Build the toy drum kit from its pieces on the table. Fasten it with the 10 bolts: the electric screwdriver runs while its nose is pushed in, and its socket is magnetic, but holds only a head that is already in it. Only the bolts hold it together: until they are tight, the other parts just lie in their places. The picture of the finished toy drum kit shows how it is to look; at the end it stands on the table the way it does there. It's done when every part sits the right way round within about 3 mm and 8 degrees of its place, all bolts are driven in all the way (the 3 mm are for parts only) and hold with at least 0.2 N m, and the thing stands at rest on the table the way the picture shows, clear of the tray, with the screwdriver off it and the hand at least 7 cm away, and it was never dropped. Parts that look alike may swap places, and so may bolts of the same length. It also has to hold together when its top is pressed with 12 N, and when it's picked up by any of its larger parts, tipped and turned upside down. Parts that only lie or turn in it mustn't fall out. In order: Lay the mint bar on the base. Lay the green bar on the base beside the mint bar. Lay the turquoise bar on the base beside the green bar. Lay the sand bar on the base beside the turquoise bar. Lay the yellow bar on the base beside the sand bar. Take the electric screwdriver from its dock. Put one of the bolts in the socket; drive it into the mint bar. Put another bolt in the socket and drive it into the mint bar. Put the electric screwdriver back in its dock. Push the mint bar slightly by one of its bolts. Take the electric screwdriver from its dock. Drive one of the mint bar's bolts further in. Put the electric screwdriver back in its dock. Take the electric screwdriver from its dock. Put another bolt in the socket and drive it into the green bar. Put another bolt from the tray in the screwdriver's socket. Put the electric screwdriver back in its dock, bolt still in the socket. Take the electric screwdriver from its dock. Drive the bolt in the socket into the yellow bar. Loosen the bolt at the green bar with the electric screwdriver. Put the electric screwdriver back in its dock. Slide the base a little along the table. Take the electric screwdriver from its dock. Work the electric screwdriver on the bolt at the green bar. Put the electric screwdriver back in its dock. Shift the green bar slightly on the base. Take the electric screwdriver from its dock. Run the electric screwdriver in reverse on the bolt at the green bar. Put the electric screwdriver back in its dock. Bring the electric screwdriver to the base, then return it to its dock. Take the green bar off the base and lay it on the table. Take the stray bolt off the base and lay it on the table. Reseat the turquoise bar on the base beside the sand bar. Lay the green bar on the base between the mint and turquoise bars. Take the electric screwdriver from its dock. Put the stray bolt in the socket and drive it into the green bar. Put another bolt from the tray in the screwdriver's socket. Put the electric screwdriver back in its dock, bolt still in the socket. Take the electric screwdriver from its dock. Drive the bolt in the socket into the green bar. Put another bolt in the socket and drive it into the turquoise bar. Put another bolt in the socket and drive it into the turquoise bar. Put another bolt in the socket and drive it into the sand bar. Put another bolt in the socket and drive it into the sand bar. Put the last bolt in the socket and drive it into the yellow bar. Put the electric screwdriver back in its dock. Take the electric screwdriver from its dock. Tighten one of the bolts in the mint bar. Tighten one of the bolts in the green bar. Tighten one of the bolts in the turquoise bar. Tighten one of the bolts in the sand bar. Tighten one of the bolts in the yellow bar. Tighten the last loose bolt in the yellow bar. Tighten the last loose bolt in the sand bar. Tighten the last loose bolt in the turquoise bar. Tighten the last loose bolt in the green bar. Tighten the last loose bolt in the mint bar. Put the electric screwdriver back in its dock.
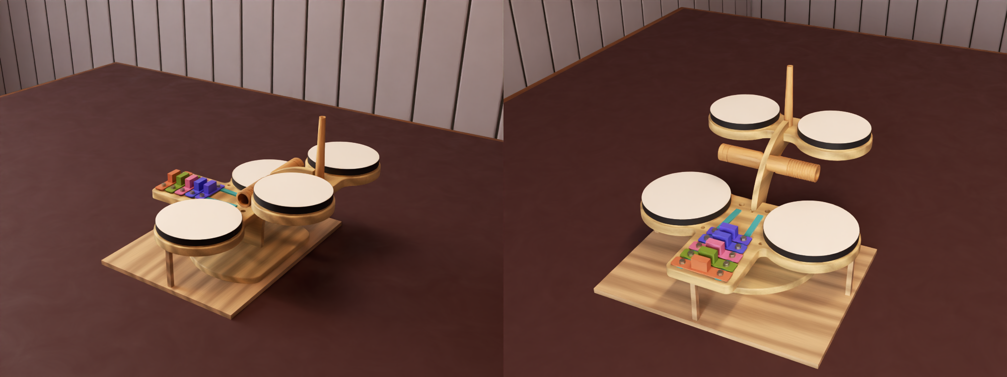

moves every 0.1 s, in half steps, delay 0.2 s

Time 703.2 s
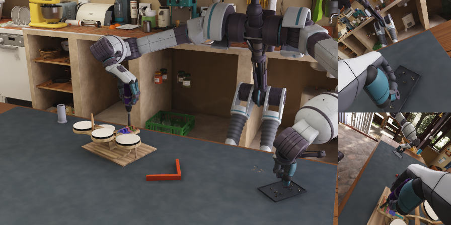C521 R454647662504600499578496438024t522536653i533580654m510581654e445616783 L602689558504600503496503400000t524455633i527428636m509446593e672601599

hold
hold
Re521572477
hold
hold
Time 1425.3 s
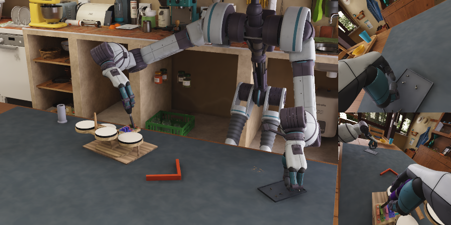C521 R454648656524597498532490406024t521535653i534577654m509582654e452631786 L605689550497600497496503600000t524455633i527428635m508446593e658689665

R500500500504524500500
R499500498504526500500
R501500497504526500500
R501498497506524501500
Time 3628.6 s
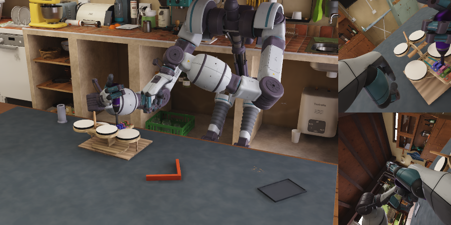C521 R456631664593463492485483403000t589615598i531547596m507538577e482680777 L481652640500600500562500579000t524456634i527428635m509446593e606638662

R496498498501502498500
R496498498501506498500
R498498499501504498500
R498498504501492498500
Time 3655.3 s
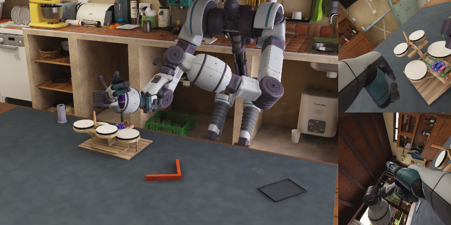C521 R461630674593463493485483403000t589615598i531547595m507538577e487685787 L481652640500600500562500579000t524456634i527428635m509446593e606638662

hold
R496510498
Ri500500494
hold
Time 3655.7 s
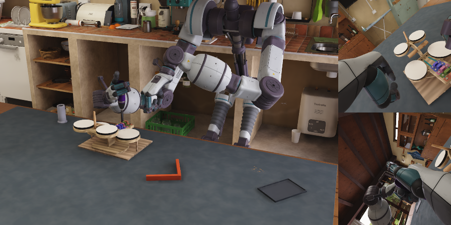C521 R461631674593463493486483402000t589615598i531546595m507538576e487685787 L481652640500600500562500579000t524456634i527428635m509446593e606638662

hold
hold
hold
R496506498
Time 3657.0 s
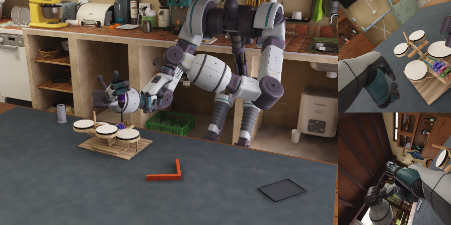C521 R460629674592461491484484403000t589615598i531546595m507538576e487685787 L481652639500600500562500579000t524456634i527428635m509446593e606638662

R500494504499490502500
R499494502499498502500
R501494498501508503500
R503494499501506503500
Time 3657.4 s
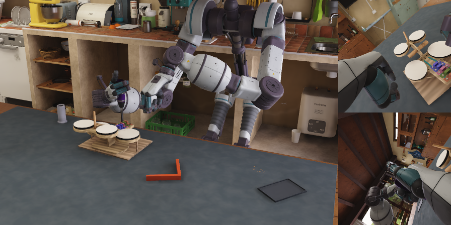C521 R460629674592461494486484402000t589615598i531546595m507538576e486685786 L481652639500600500562500579000t524456634i527428635m509446593e606638662

R502494501501500503500
hold
R500500500500498500500
hold
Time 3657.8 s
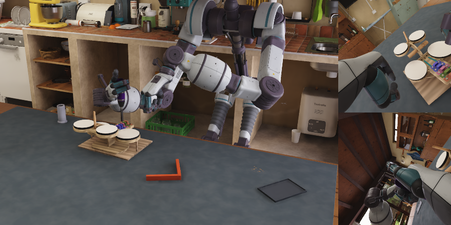C521 R460628674592462491484484403000t589615598i531546595m507538576e487685787 L481652639500600500562500579000t524456634i527428635m509446593e606638662

hold
hold
hold
hold
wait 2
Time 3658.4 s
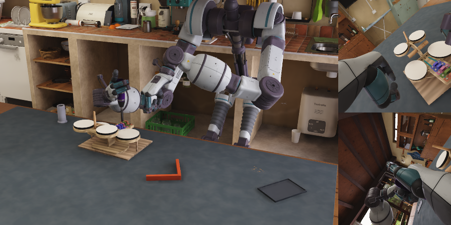C521 R460628674592461492485484402000t589615598i531546595m507538576e487685787 L481652639500600500562500579000t524456634i527428635m509446593e606638662

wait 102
R499496502 L504494500
R499492502 L513488501
R496486503 L522478501
R494480504501502503500 L529470505
R481474507501504503500 L527470504
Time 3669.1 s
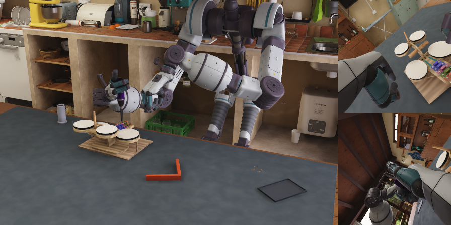C521 R460627674592461492485484402000t589615598i531546595m507538576e486685787 L483650640500600500562500579000t524456634i527428635m509446593e607637661

R465470513501508503500 L521476503
R441474521501510503500 L513488500
R418480530501514503500 L506494501
R407488534501516503500
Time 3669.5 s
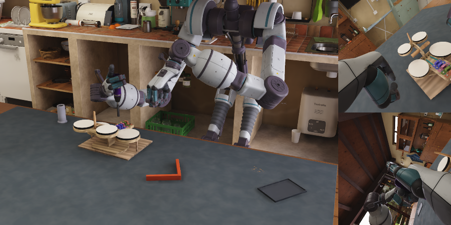C521 R453622677592462487480485403000t589615598i531546595m507538576e482683788 L488645640500600500562500579000t524456634i527428635m509446593e610636660

R411492535503518504500
R415496535504518502500e466484530
R416498538504516502500
R413500539503516504500
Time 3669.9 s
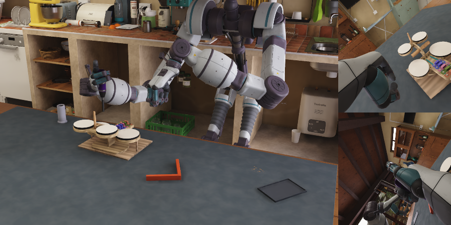C521 R433620683590463475469486406000t589615598i531546595m507538576e475679793 L488645640500600500562500579000t524456634i527428635m509446593e610636660

R408502541503518504500
R410502542502518501500
R414498542502518501500 L500500500
R416496538504516502500
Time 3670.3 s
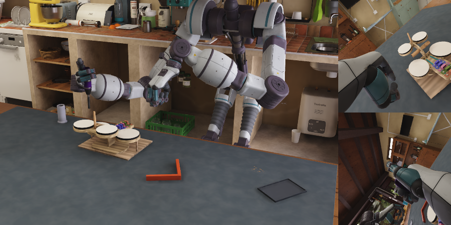C521 R414621691586464464457487410000t589615598i531546595m507538576e468676798 L488645640500600500562500579000t524456634i527428635m509446593e610636660

R415494535503516504500
R409496535503518504500
R405500533504518502500
R412502532504516502500
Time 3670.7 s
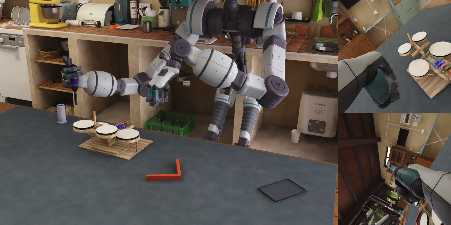C521 R396621698581466453447488416000t589615598i531546595m507538576e461671801 L488645640500600500562500579000t524456634i527428635m509446593e610636660

R428504530504514502500
R449508525504512502500
R467512518e489490515
R484510510501504503500
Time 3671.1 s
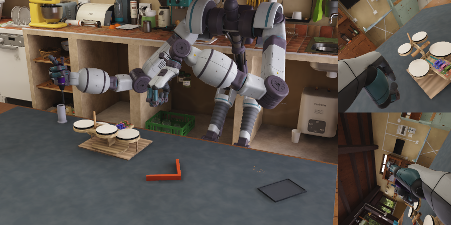C521 R379622705576466445439490422000t589615598i531546595m507538576e456665802 L488645640500600500562500579000t524456634i527428635m509446593e610636660

R494508504
R500504500
R503500499502500501500
R503498499
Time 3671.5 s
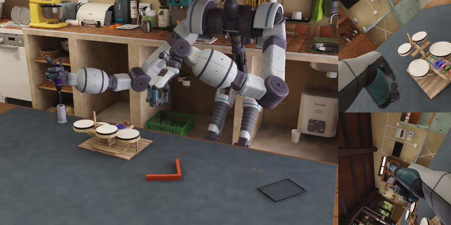C521 R377624706575467443437490423000t589615598i531546595m507538576e455665803 L488645640500600500562500579000t524456634i527428635m509446593e610636660

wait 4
R500498500
hold
R500502500
R502506501
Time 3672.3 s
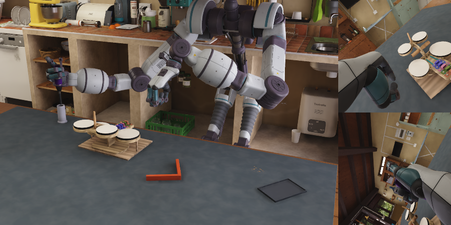C521 R377624706575467443437490423000t589615598i531546595m507538576e455665803 L488645640500600500562500579000t524456634i527428635m509446593e610636660

R502510501
R499510502
R499510502
R502508501
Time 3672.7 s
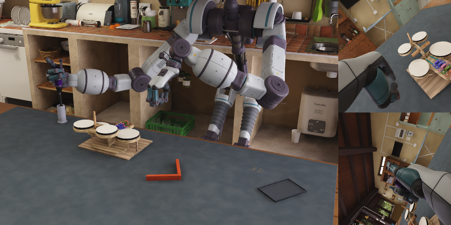C521 R377626706575467443437490423000t589615598i531546595m507538576e455665803 L488645640500600500562500579000t524456634i527428635m509446593e610636660

R502508501
R502508501
R501508498
R502510496
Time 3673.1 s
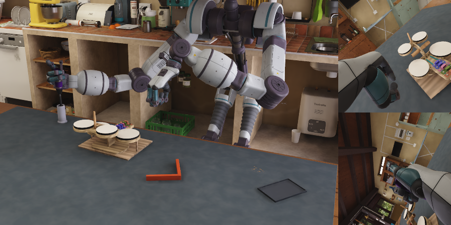C521 R377629706575467443437490423000t589615598i531546595m507538576e456666803 L488645640500600500562500579000t524456634i527428635m509446593e610636660

R501510498
R500510500
R500510500
R500510500
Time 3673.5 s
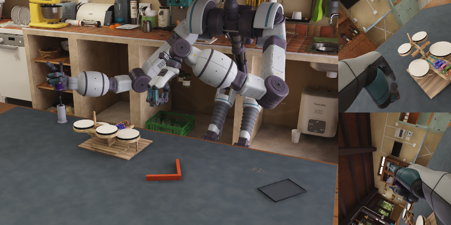C521 R377631706575467443437490423000t589615598i531546595m507538576e456666802 L488645640500600500562500579000t524456634i527428635m509446593e610636660

R502510501
R501510503
R501510503
R500510500
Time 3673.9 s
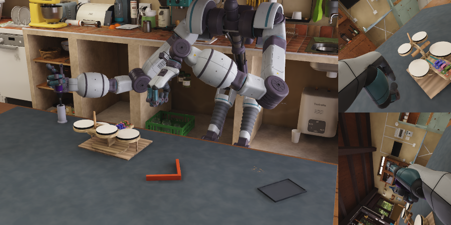C521 R377634706575467443437490423000t589615598i531546595m507538576e456666802 L488645640500600500562500579000t524456634i527428635m509446593e610636660

R500510500
R500510500
R500510500
R500510500
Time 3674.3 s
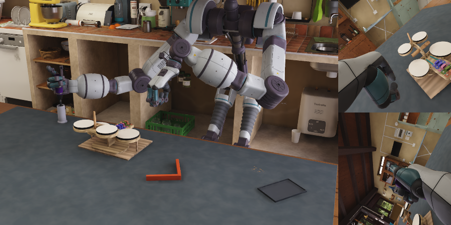C521 R377636706575467443437490423000t589615598i531546595m507538576e456666802 L488645640500600500562500579000t524456634i527428635m509446593e610636660

R502510501
R502510501
R502510501
R502508501
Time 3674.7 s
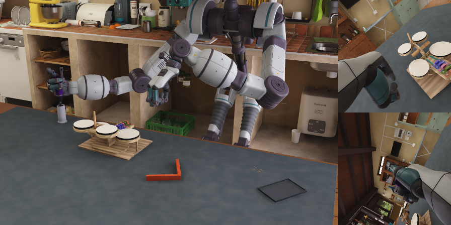C521 R377639706575467443437490423000t589615598i531546595m507538576e457666802 L488645640500600500562500579000t524456634i527428635m509446593e610636660

R501508503
R499508502
R499510502
R499510502
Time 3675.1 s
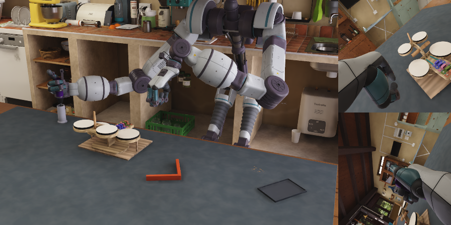C521 R377641706575467443437490423000t589615598i531546595m507538576e457667801 L488645640500600500562500579000t524456634i527428635m509446593e610636660

R501510503
R501510503
R501510503
R500510500
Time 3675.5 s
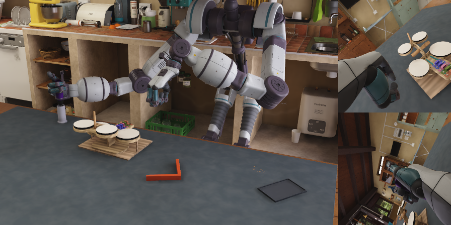C521 R377643707575467443437490423000t589615598i531546595m507538576e457667801 L488645640500600500562500579000t524456634i527428635m509446593e610636660

R500510500
R502510501
R501510503
R501510503
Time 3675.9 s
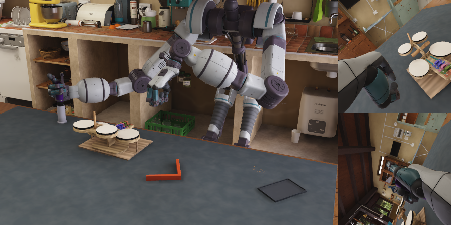C521 R377646707575467443437490423000t589615598i531546595m507538576e457667801 L488645640500600500562500579000t524456634i527428635m509446593e610636660

R500498500
hold
hold
hold
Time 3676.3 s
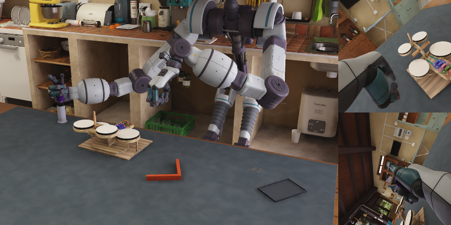C521 R377646707576467444438490422000t589615598i531546595m507538576e457666800 L488645640500600500562500579000t524456634i527428635m509446593e610636660

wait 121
R499500502t495502500m500502494
Ri500504504m500504509
R499500502503502499500t495502500i501524524m500520539
Ri501543531m500554557
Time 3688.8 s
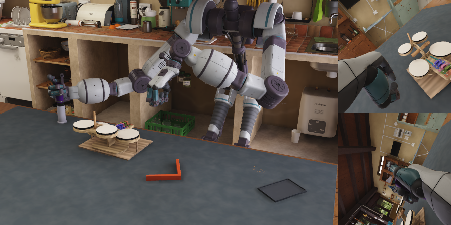C521 R377647707575467443437490423000t586616598i531549599m507539582e457666800 L488645640500600500562500579000t524456634i527428635m509446593e610636660

Ri502547525m500559546
Ri501529511m500544520
Ri501514503m500519505
Rm500508501
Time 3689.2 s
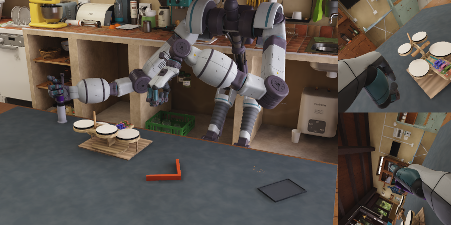C521 R377646707575467443437491423000t584617598i533596630m507597636e457667801 L488645640500600500562500579000t524456634i527428635m509446593e610636660

hold
hold
hold
hold
hold
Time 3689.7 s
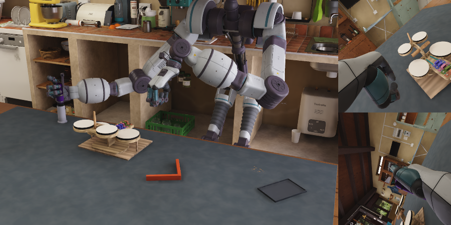C521 R377646707575467443437491423000t584617598i533600630m507605637e457667801 L488645640500600500562500579000t524456634i527428635m509446593e610636660

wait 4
R500498500
R497496501
R488494501
R480490504
R474482503
R471476504
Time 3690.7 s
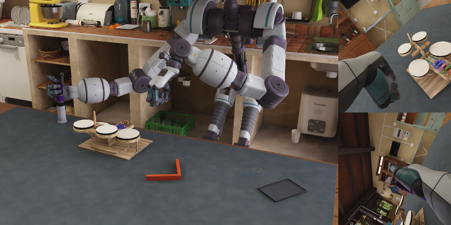C521 R375645708575467443437491423000t584617598i533600630m507605637e455665801 L488645640500600500562500579000t524456634i527428635m509446593e610636660

R474464503
R479452503
R483436503
R487422505
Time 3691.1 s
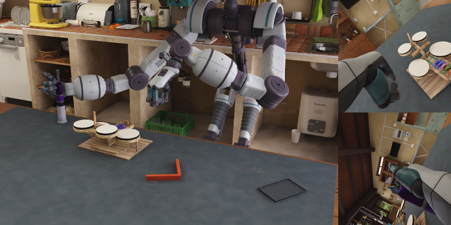C521 R369638708575467443437491423000t584617598i533600630m507605637e451660799 L488645640500600500562500579000t524456634i527428635m509446593e610636660

R489422506
R489428504
R492446498
R495464497
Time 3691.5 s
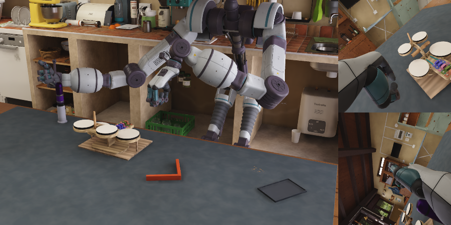C521 R367624709575467443437491423000t584617598i533600630m507605637e448657800 L488645640500600500562500579000t524456634i527428635m509446593e610636660

R497484496
R498494499
hold
hold
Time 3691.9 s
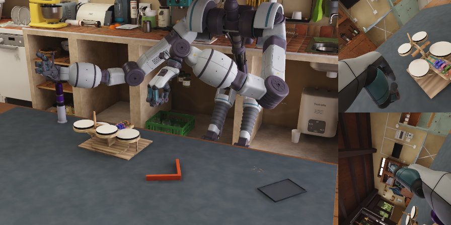C521 R366618709575467443437491423000t584617598i533600630m507605637e447655800 L488645640500600500562500579000t524456634i527428635m509446593e610636660

hold
hold
hold
hold
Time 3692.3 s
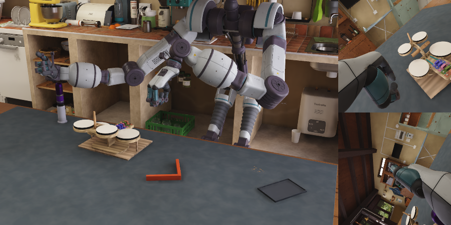C521 R366618709575467443437491423000t584617598i533600630m507605637e447655800 L488645640500600500562500579000t524456634i527428635m509446593e610636660

hold
hold
hold
hold
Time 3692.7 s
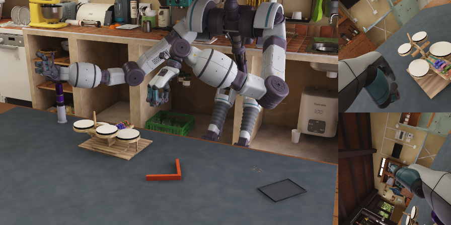C521 R366618709575467443437491423000t584617598i533600630m507605637e447655800 L488645640500600500562500579000t524456634i527428635m509446593e610636660

done
